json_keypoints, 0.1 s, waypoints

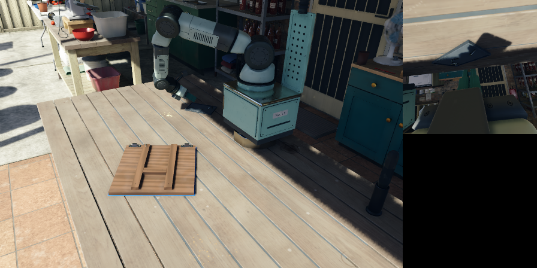R 98 -406 61, -79 -5 -61, 9 -100 -4, 6. Camera 830 963 729, -43 -75 -49, -87 50 0
{"arm": {"points": [192.5, -399.9, 134.9, 96.7, -392.8, 61.7, 99.1, -418.7, 60.7]}}

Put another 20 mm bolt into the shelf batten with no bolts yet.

{"arm": {"points": [214.4, -366.6, 160.3, 127.3, -357.4, 77.6, 130.2, -377.0, 74.8]}}
